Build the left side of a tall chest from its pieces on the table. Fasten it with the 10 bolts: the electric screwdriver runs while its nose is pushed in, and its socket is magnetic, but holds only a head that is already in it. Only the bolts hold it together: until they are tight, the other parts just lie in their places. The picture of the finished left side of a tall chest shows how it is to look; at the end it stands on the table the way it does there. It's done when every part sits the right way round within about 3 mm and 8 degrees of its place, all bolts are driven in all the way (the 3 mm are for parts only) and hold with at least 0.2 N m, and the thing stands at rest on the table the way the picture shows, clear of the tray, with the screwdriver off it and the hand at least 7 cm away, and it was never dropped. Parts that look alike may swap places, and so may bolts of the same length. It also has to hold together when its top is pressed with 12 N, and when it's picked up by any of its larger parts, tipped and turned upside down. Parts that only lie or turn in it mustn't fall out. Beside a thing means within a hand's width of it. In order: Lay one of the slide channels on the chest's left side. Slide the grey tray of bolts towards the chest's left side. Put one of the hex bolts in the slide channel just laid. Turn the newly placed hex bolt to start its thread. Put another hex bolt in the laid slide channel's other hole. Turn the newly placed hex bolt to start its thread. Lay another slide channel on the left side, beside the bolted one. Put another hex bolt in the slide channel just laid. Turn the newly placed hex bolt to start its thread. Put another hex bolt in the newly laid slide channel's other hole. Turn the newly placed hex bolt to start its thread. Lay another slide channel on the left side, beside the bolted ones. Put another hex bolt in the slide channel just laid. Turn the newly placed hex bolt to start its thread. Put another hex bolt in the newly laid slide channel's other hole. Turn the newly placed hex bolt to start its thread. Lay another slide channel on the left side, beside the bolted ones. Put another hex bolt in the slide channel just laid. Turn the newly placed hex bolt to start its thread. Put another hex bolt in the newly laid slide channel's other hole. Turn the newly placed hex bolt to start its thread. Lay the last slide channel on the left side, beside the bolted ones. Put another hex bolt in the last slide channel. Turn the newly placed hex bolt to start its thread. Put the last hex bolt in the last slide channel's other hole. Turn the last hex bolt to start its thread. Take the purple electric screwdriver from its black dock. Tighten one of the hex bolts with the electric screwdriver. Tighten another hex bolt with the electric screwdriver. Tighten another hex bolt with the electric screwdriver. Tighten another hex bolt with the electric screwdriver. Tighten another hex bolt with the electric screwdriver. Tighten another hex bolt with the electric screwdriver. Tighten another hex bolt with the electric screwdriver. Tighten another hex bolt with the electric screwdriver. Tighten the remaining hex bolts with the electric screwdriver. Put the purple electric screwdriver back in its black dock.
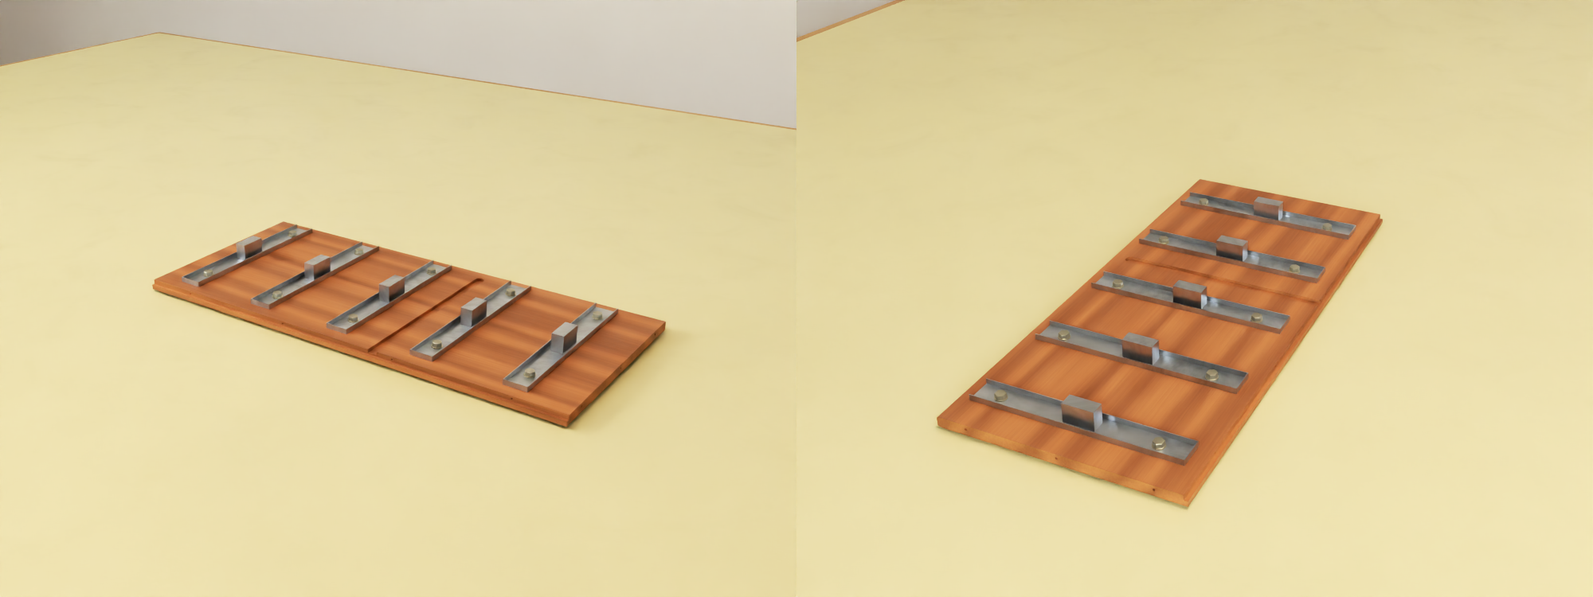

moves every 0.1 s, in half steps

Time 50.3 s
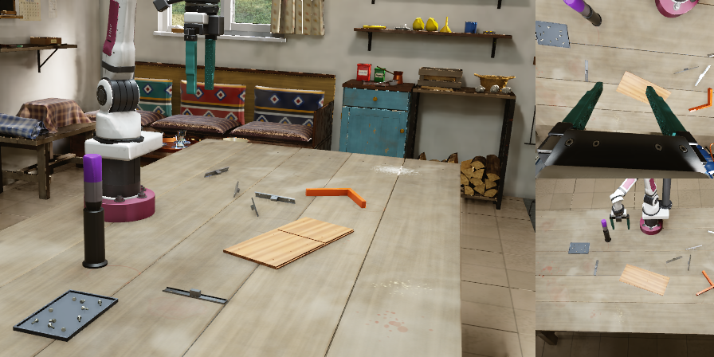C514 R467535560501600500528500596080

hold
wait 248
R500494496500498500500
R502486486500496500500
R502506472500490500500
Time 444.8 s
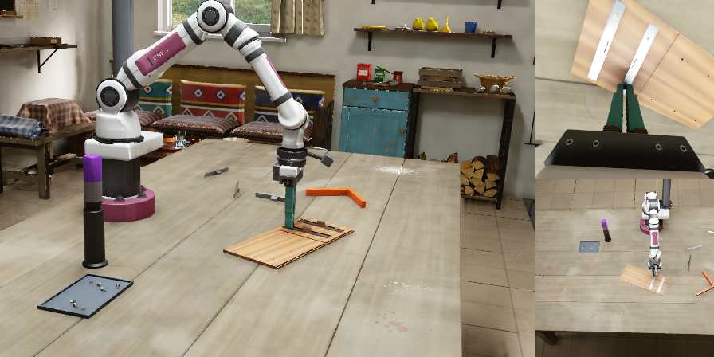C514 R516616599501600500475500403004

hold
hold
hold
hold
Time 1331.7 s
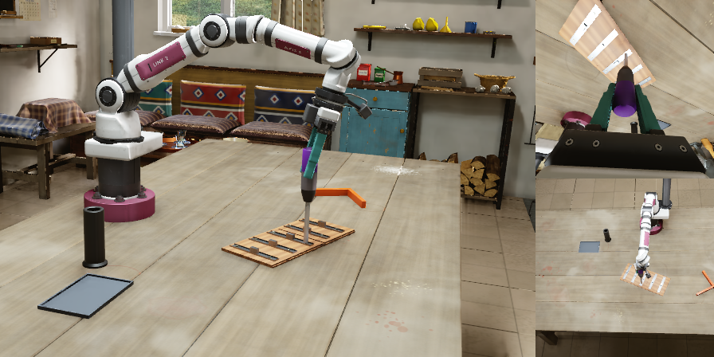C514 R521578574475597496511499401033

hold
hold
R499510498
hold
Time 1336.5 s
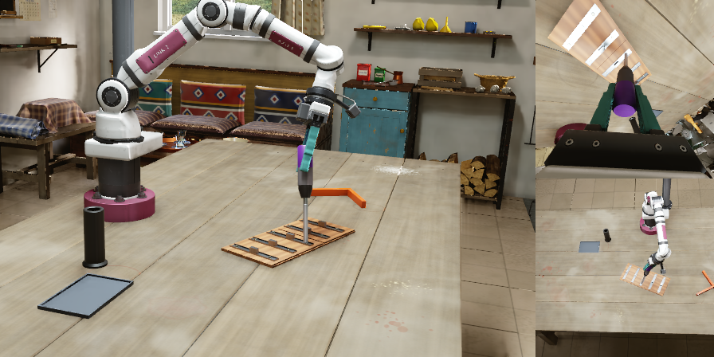C514 R520580586479591465511466406033

R495504525486500498500
R496508522487500497500
hold
hold
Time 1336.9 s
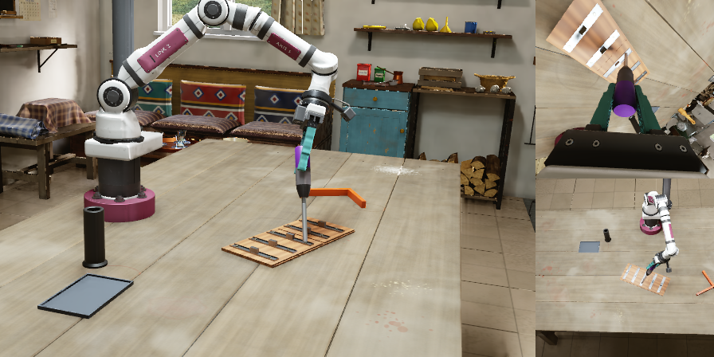C514 R519581590480588456511458410033

hold
R502500504498500501500
hold
hold
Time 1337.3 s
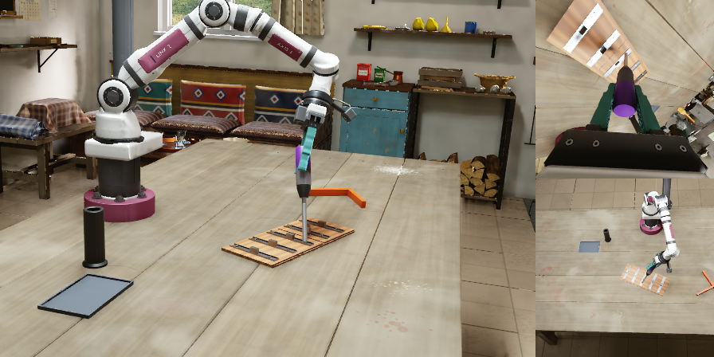C514 R519581591479587456511457410033

R499498498502500499500
hold
hold
hold
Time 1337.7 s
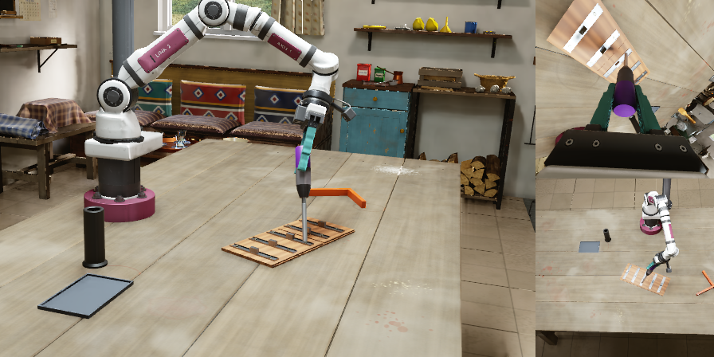C514 R519581590480588456511458410033

hold
hold
R498494501
R496490504
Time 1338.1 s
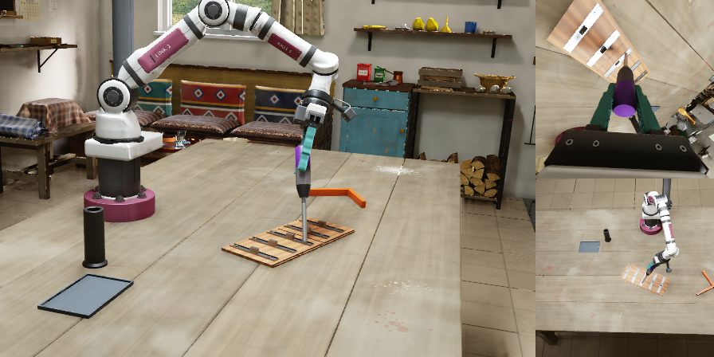C514 R519581590480588456511458410033

R490478503505500502500
R478466500514500502500
R464466496529500503500
R452474493538502505500
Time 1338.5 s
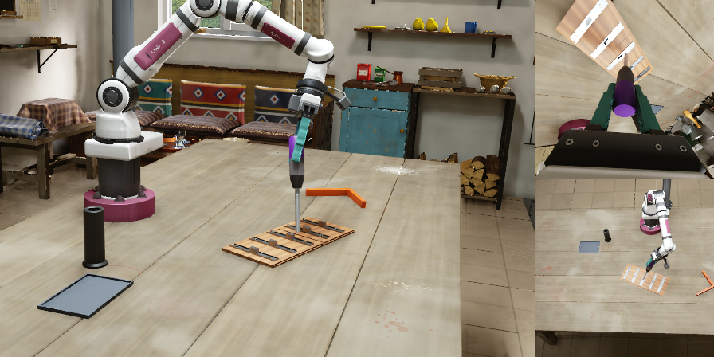C514 R514575591479592467511469406033

R450484490543502505500
R456494489538500505500
R468506489527500504500
R478512493517500503500
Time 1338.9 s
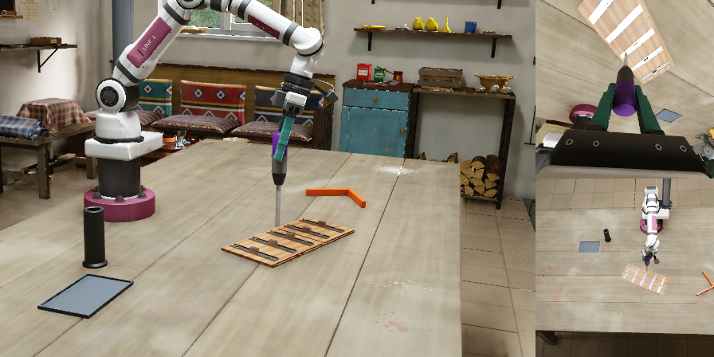C514 R505574589476597494511496401033

hold
hold
hold
hold
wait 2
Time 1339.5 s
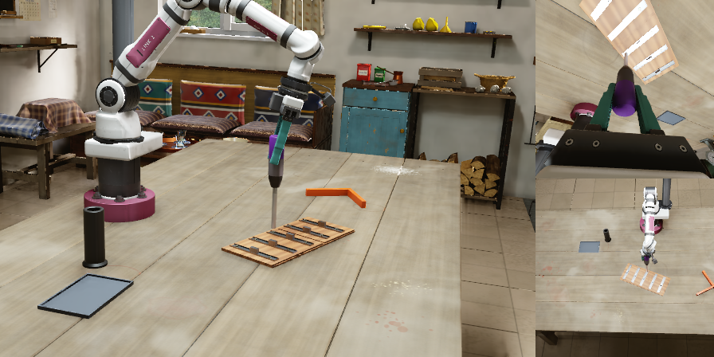C514 R504575588475597497512500401033

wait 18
R499502498
R498506496
R499510498501500502500
R500514500
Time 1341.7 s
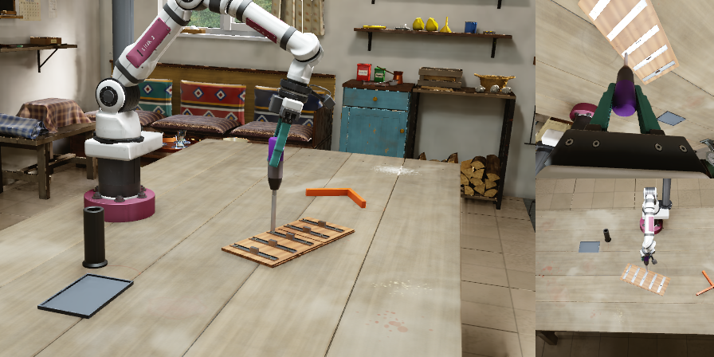C514 R503577588475597497512500401033

R500514500
R498512501
hold
hold
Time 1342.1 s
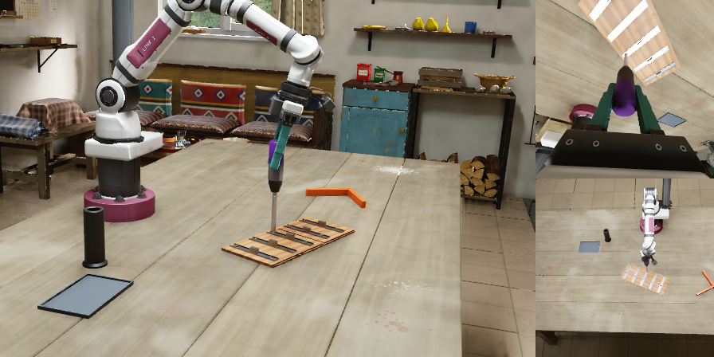C514 R504578588475597497512500401033

hold
hold
R497506499
R497508499
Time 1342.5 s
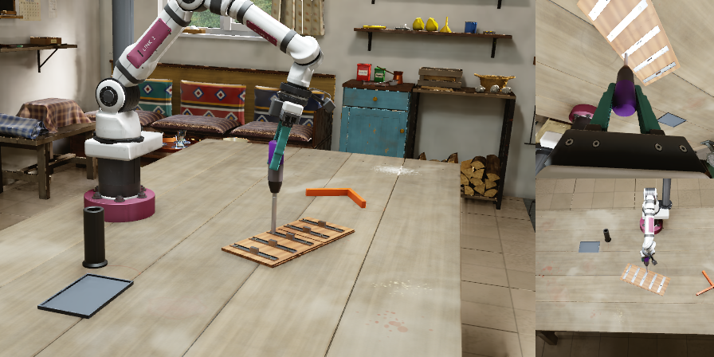C514 R503578588475597497512500401033

hold
hold
R498508501
hold
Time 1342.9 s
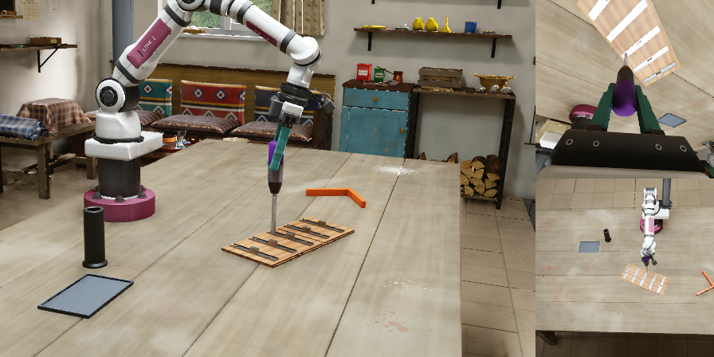C514 R503578588475597497512500401033

hold
R497508499
hold
R497510499
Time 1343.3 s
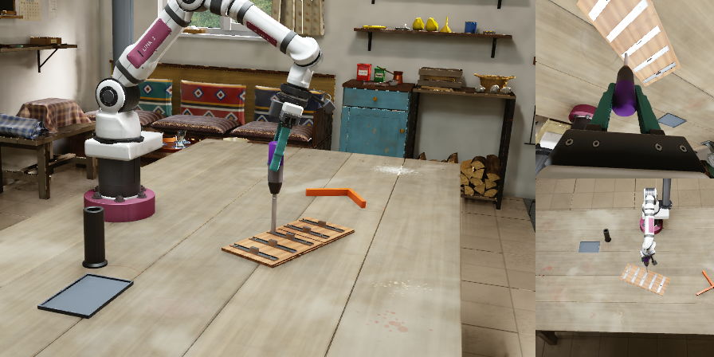C514 R503579588475597497512500401033

hold
R498508501
hold
hold
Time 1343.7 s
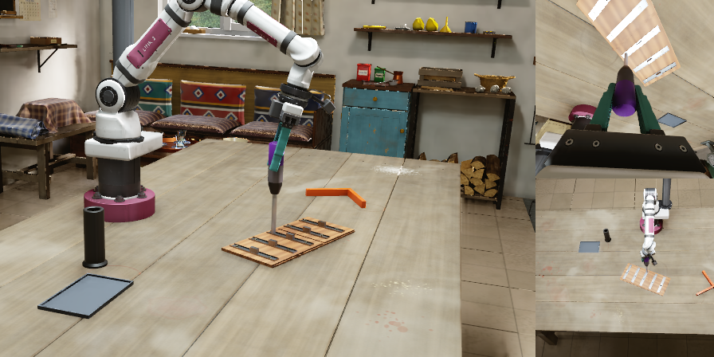C514 R504579588475597497512500401033

R497510499
hold
hold
hold
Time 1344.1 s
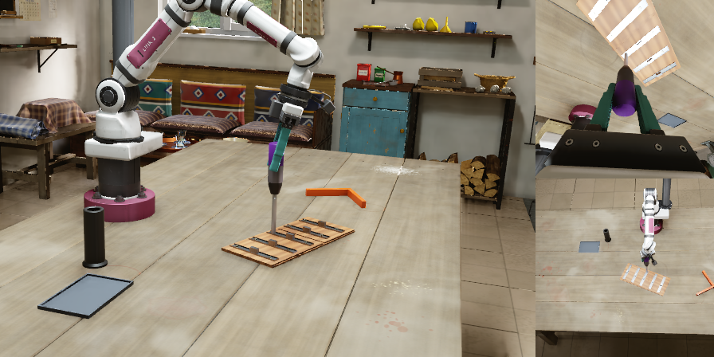C514 R503579588475597497512500401033

hold
hold
hold
hold
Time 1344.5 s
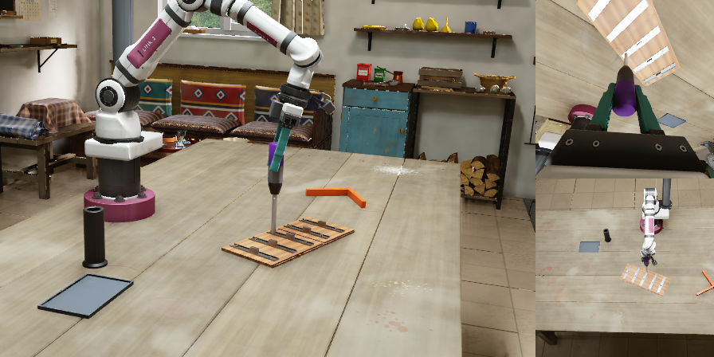C514 R504579588475597497512500401033

hold
hold
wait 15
R500508500
R500502500
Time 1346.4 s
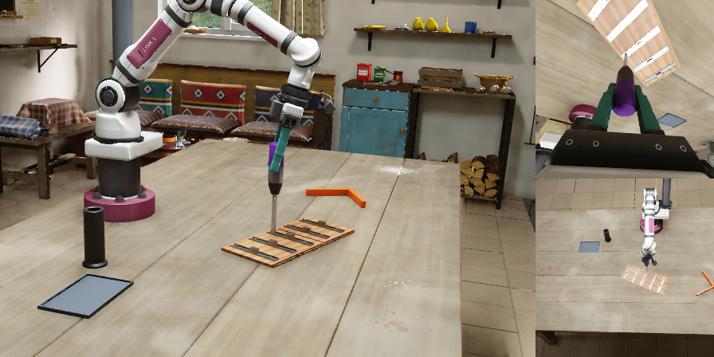C514 R504579588475597497512500401033

R497498499
R496500493504500500500
R499502485510500502500
R502504477515500504500
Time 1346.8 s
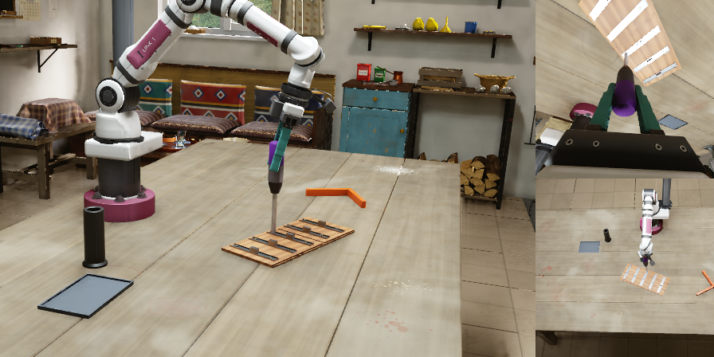C514 R504578586475597503512506401033

R503504474518500504500
R502504472518500504500
R503506470520500503500
R502504468520500503500
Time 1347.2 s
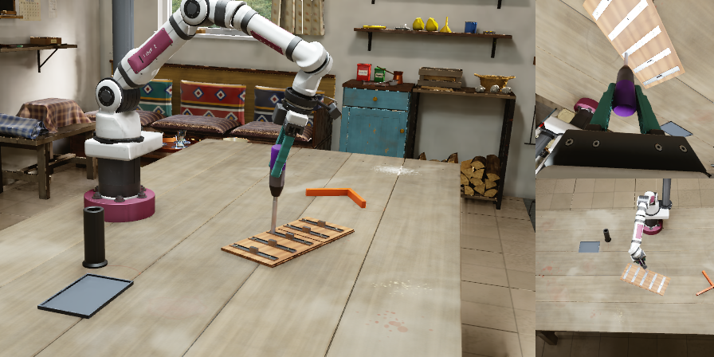C514 R504579579472594519511523403033

R500504469519500502500
R502504468519500502500
R505504470517500503500
R504504473514500502500
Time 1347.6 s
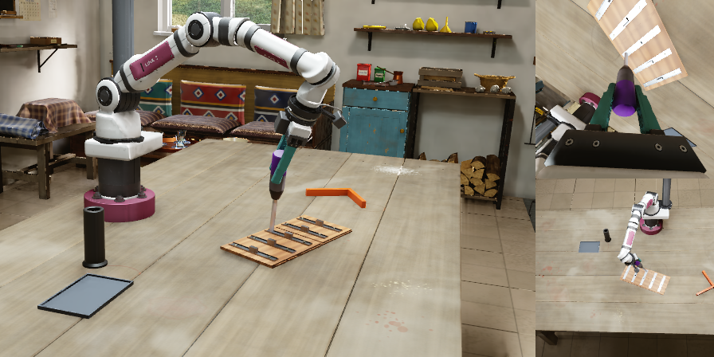C514 R505579573469589534511538408033

R504504478512500501500
hold
R501500497499502498500
hold
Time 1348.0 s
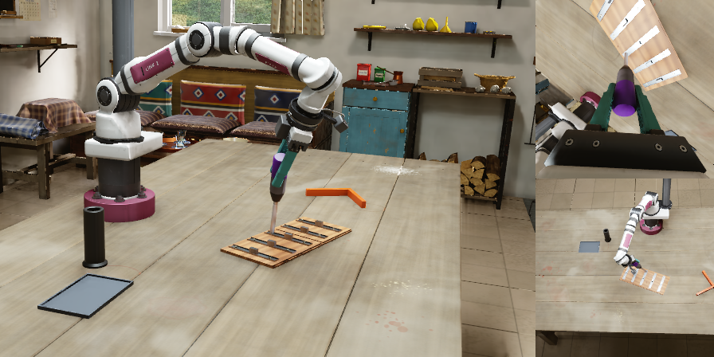C514 R505580571470588537510542410033

R501498497502500499500
hold
hold
hold
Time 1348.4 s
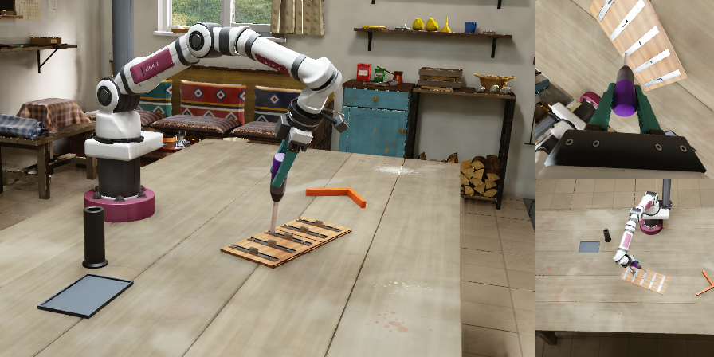C514 R505580571470588538510542410033

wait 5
R498498501
R498496501
R502492504
R510488520496500500500
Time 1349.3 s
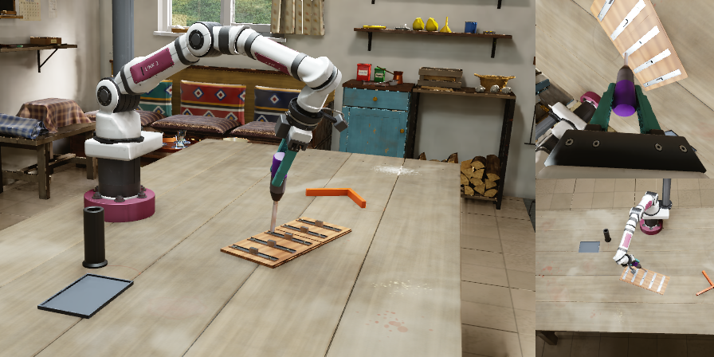C514 R505579571470588538510542410033

R516484537488500499500
R519480555479500497500
R518478563473500496500
R516484568469498496500
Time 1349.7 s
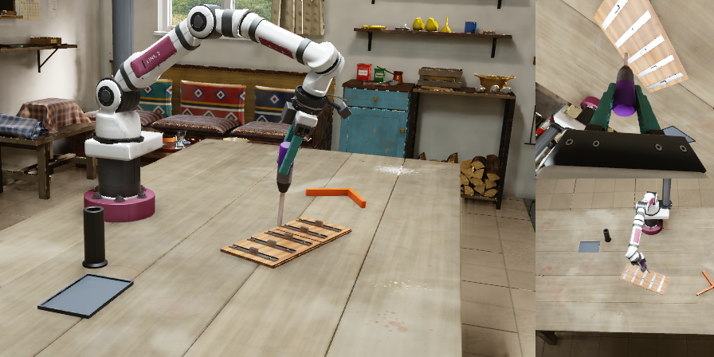C514 R509576582471593523511527404033

R515488569469500496500
R515490564473500496500
R515494557477500498500
R512502546481500498500
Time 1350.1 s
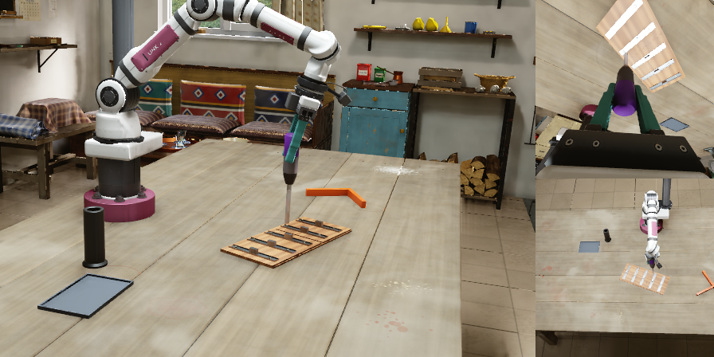C514 R512575596473596502512505401033

R509506531487500497500
R504506516
hold
hold
